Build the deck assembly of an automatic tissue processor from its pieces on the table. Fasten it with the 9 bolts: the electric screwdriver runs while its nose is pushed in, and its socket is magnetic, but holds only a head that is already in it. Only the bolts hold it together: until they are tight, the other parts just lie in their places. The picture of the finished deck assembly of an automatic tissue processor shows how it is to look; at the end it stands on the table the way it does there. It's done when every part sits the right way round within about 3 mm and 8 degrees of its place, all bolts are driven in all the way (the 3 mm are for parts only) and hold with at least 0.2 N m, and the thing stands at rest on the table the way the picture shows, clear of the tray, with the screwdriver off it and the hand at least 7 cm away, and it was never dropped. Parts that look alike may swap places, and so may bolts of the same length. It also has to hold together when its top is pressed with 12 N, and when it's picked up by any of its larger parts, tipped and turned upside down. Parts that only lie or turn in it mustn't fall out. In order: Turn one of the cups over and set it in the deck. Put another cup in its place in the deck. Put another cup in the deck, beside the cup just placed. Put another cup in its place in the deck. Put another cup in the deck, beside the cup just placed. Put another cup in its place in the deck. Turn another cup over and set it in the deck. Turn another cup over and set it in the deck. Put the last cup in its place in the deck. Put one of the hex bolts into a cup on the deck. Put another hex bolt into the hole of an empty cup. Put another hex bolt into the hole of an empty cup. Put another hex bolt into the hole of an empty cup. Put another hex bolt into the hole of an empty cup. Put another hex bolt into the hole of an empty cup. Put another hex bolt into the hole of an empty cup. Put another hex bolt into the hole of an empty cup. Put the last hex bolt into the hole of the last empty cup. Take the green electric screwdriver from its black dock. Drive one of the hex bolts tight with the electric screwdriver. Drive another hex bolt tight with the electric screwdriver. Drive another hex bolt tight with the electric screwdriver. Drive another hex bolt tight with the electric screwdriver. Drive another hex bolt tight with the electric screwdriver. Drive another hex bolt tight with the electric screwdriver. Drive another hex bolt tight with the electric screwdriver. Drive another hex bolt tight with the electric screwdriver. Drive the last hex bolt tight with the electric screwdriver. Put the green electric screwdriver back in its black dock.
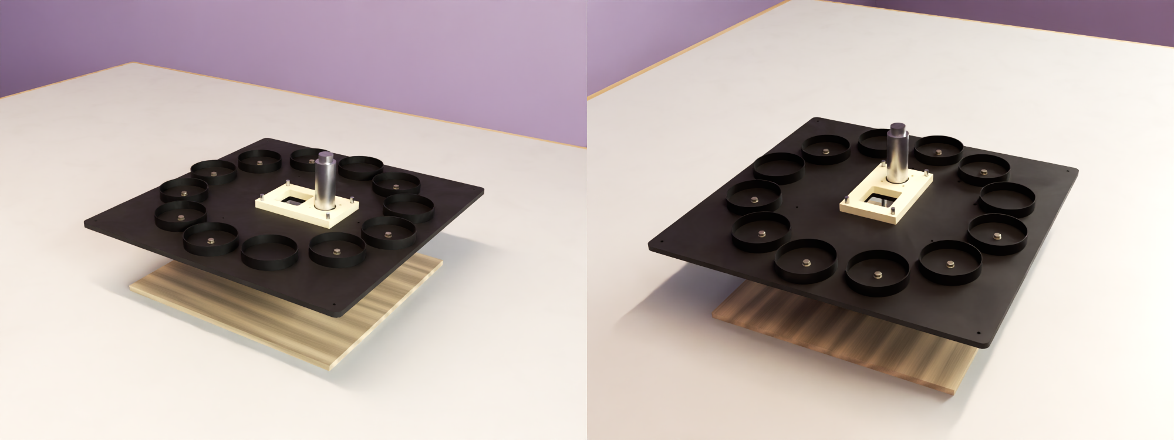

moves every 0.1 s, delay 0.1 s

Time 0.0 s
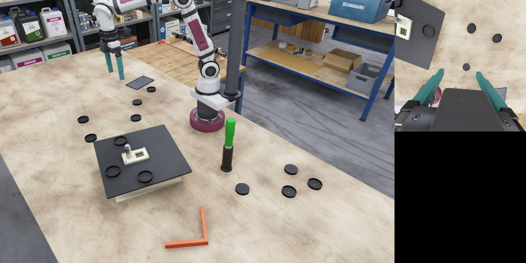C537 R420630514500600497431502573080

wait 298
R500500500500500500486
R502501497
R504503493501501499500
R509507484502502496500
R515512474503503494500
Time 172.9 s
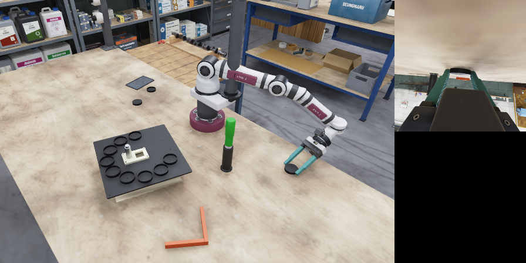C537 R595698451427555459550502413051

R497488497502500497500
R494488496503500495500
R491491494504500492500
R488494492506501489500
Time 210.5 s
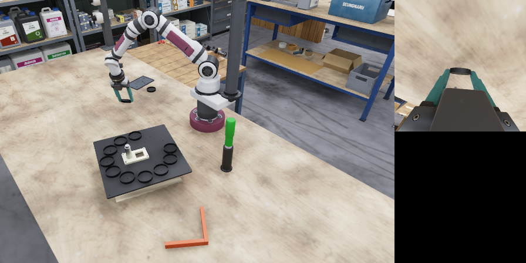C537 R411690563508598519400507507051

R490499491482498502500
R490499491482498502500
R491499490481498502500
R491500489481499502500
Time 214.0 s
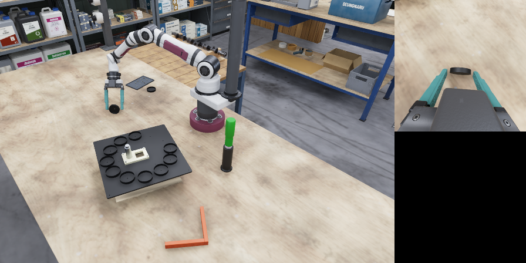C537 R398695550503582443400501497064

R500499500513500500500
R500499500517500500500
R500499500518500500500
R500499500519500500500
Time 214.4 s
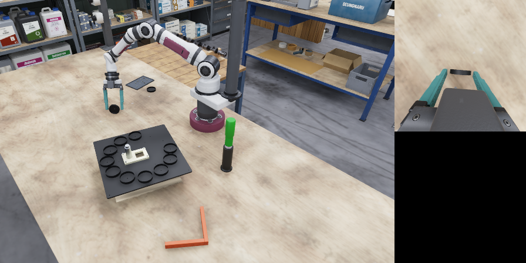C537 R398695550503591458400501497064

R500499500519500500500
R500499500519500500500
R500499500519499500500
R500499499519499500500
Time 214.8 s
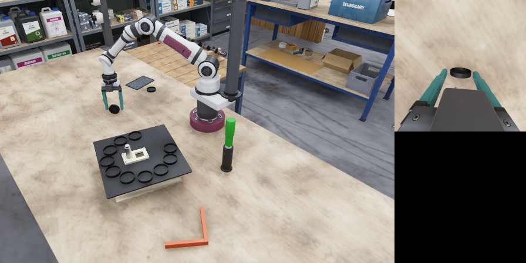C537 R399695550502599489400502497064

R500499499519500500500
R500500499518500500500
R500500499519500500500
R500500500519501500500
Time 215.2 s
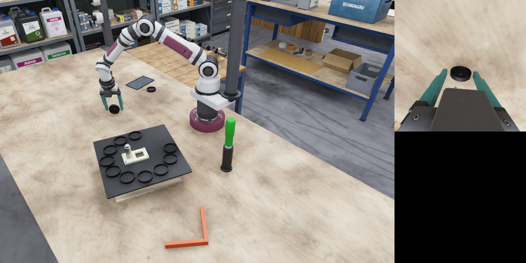C537 R399695550502599517400502497064

R500500500519501500500
R500500500519500500500
R500500500519500500500
R500500500519500500500
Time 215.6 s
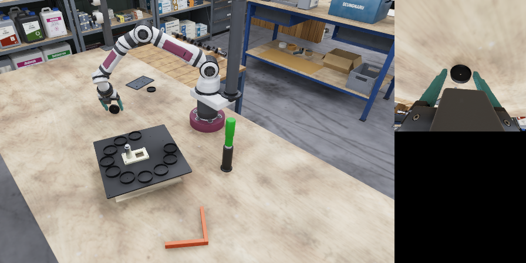C537 R399695550501591541400502498064

R500500499518500500500
R500500499518500500500
R500501500519500500500
R500501500519500500500
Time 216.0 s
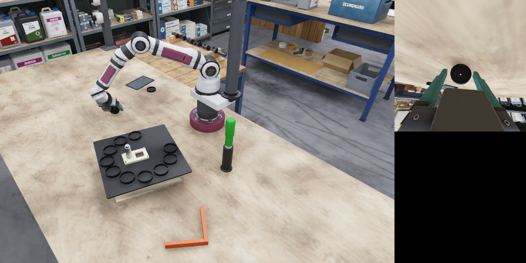C537 R399695549501574567400503499064

R500501500519500500500
R500501500518499500500
R500500500516499501500
R500500500512500501500
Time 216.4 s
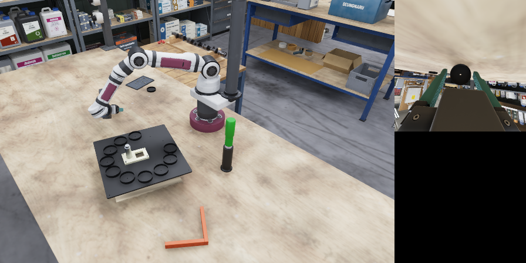C537 R399695549501553585400503500064

R501501500507500500495
R501501500503500500500
R500500500
R500500500500500500495
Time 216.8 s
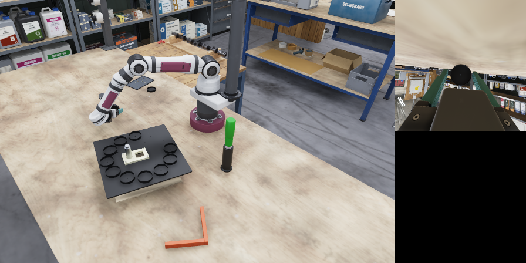C537 R399695549501545589400502500059

hold
R500500500500499500495
hold
R499500500501500500495
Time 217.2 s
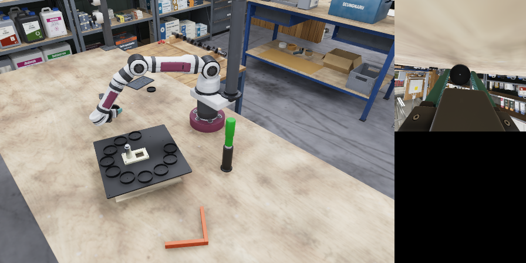C537 R399695549500545589400502499052

R499500500501500501500
hold
hold
hold
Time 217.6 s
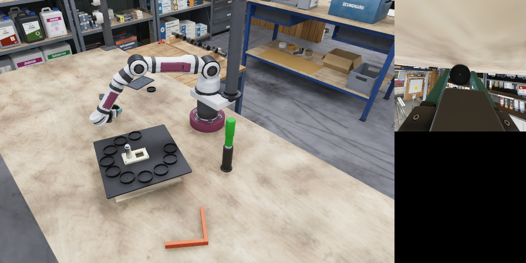C537 R399695549500544590400501499051

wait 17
R500499500
R500497500
R501493500500499500500
R502489499499499499500
R505486493496499498500
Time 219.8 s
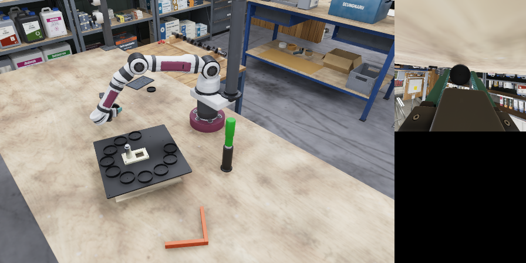C537 R399693549499545589400501498051

R510486486492498497500
R516487480488496496500
R520489475486495494500
R522490473484495493500
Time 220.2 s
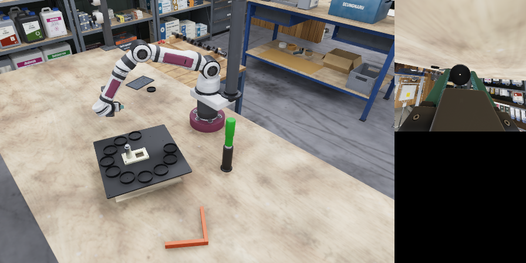C537 R404687543496557582400505492051

R523491472483495493500
R522492471483495493500
R521492471483494493500
R521491471484494493500
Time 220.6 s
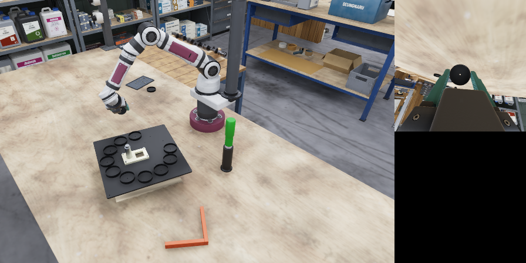C537 R414683530496575566402511481051

R522491470484494493500
R523492471483495492500
R522492471483495492500
R521491471483494493500
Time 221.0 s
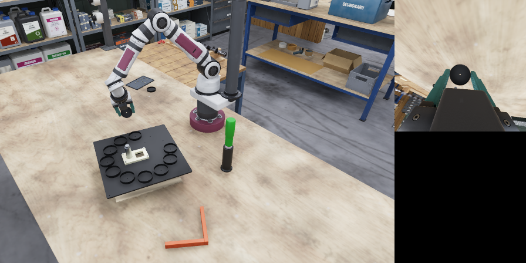C537 R423679518499589546406515469051

R521490471483494493500
R521490470483494493500
R521490470483494493500
R521491470482494493500
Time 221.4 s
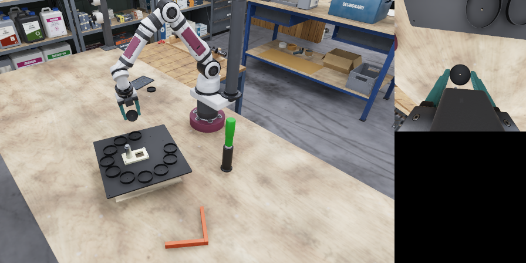C537 R433675505504597524411514457051

R521491471482494492500
R520491471483494492500
R521493471483494493500
R521495470483494493500
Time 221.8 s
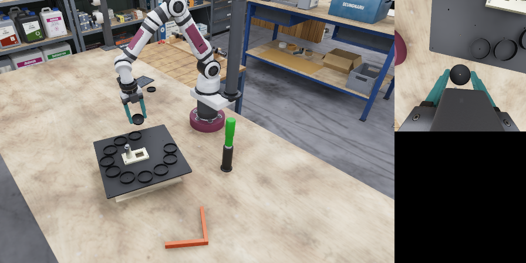C537 R442671493513599500417511446051

R522496470483494493500
R522498471483494493500
R519501474483494494500
R515506480487495495500
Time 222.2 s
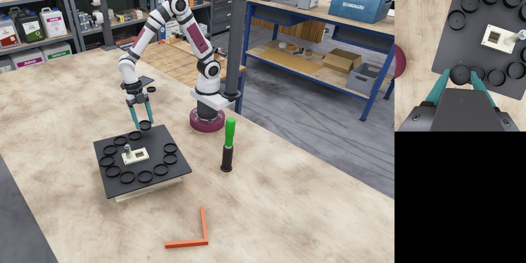C537 R451670481523595479423504436051

R510510487491497497500
R506510493495499498500
R502508497
hold
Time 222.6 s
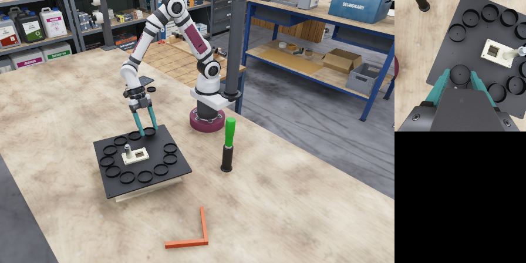C537 R455674476528591469426500433051

R500501500
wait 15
R500501500
hold
R500502500
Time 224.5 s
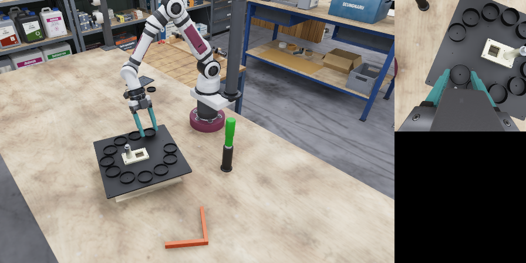C537 R455674476528591469425500433051

R501504500
R501506501
R501506501
R501505500
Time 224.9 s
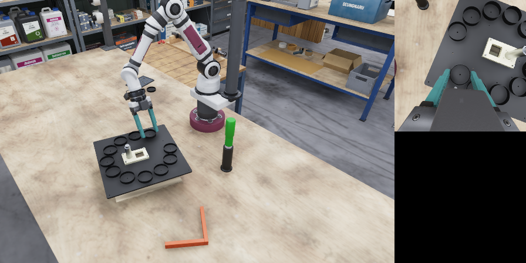C537 R455676476528591469425500433051

R500504500
hold
R500501500
R500501500500500500514
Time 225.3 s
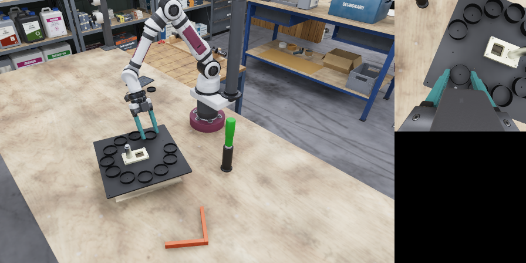C537 R455678476528591469425500433051

R500501500500500500508
hold
hold
hold
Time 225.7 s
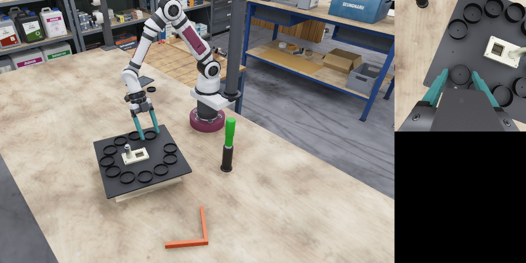C537 R455678476528591469425500433059

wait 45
R500499500
R500498500
R500494501
R500490502500500500507
R499487510
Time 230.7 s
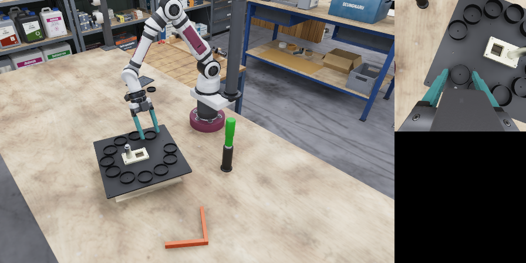C537 R455677477528591469425500433059

R497485520501502501500
R496491532503503501500
R494499542504504501500
R492504549505504502500
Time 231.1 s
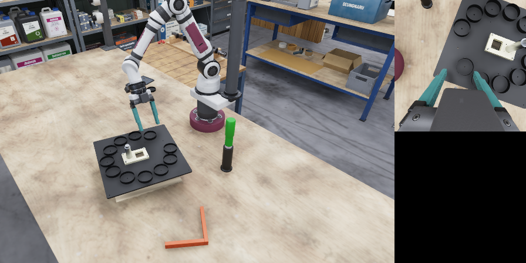C537 R454671485526592470424500435066

R492507551505504502500
R492509552505505502500
R494509552506505502500
R494509553506505502500
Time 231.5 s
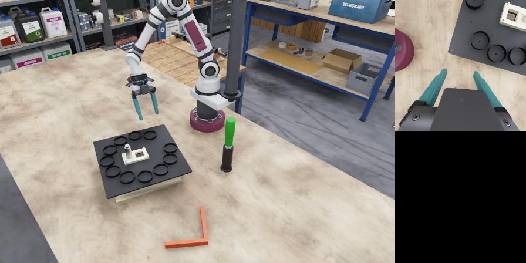C537 R451674506521594472419501441066

R493509553506505502500
R494508553506504502500
R495508552506504502500
R494508552506505502500
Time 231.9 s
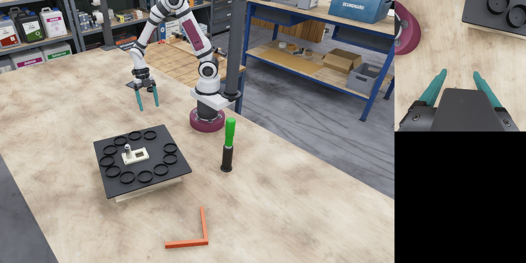C537 R448677526517596476415502447066

R493508552506505502500
R494509553506504502500
R494509553506504502500
R493509553506505502500
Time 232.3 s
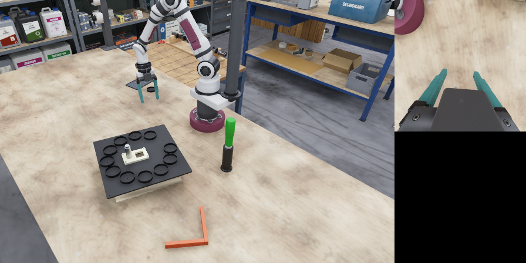C537 R445681551512598481411502454066

R492509553506505502500
R493510553506505502500
R494510553506505502500
R494509552506505502500
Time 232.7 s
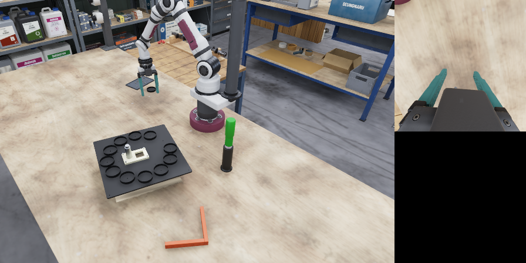C537 R442685573508599487408502461066

R493507552506505502500
R493507551506504502500
R493509550506504502500
R494511542505504502500
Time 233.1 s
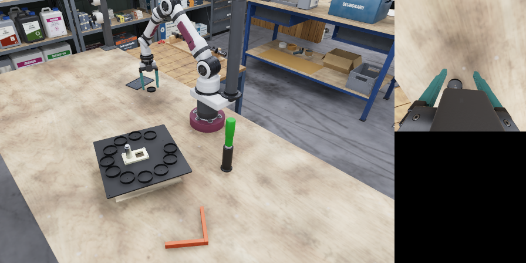C537 R439688596505600493405502468066

R495512532504503502500
R496511520503502501500
R498508509
hold
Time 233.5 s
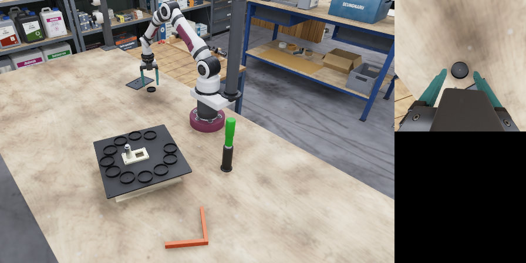C537 R436693609503600497404502472066

R500501501
hold
hold
hold
hold
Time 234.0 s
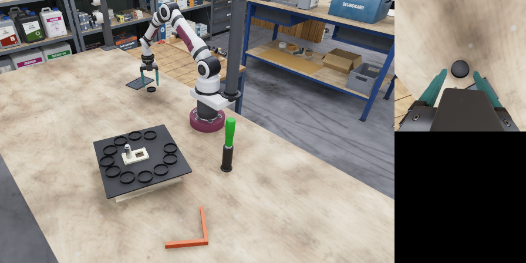C537 R436694610503600498404502472066

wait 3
R500501500500500500495
R500504499
R500508499
R500512500
R500514500
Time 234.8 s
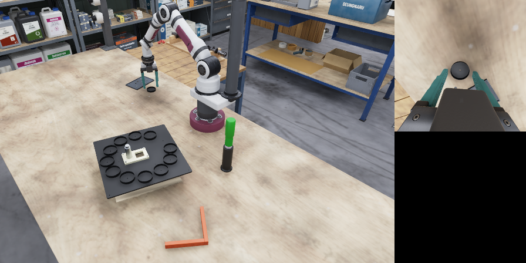C537 R436696610503600498404502472061

R500511499
R500507499501500501495
R501503500
R500501500500500500495
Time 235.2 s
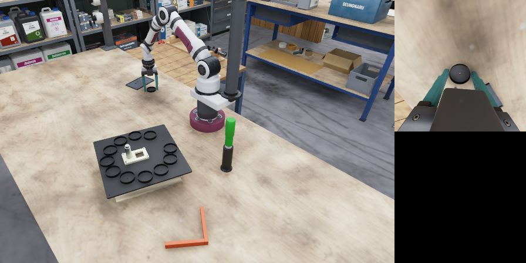C537 R436700610502600498404502473056

R500500500
R500500500500500500495
hold
hold
hold
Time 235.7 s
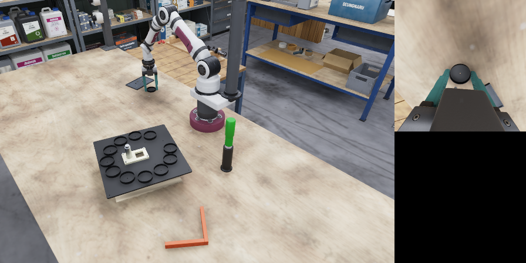C537 R437700610502600498404502473051

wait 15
R500499500
R500497500
R500493499
R501489495
R503486485
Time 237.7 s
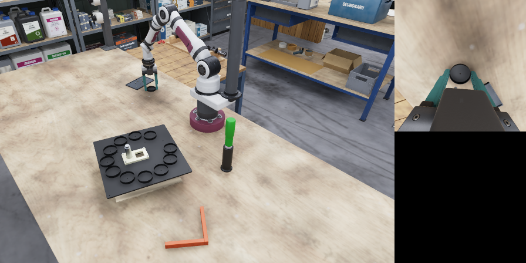C537 R437699610502600498404502473051

R505485473
R508486461
R510488453499501500500
R511489450
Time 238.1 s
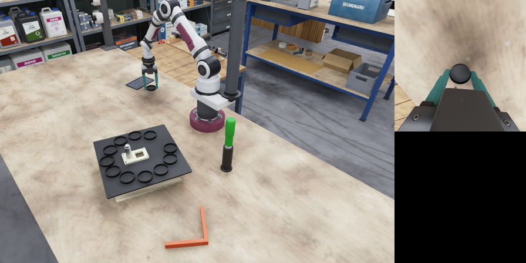C537 R439693599502600499404502473051

R512490449
R513491449
R512491450498501499500
R510490450
